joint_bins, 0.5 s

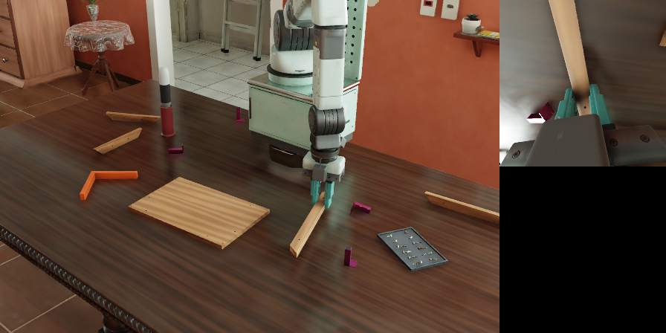R joints -49 51 0 124 -4 5 34, 247 251 39, 0 0 -100, 32 -95 1, 23. Camera 1365 983 815, -67 -58 -46, -65 76 0

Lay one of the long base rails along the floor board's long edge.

180 115 138 135 83 134 70 0
